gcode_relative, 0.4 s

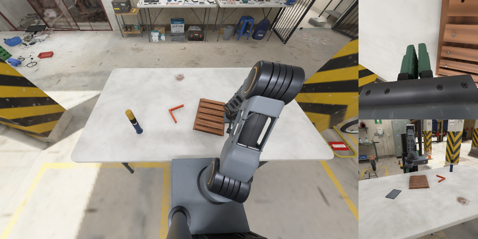R 411 -193 104, 3 -33 -94, 23 92 -32, 6. Base. Camera 10 164 773, 55 -2 -83, -3 -100 0

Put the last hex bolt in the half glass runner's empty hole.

G91 G1 X-17.7 Y29.1 Z-14.6 A0.6 B-8.9 C-8.0 S0.0
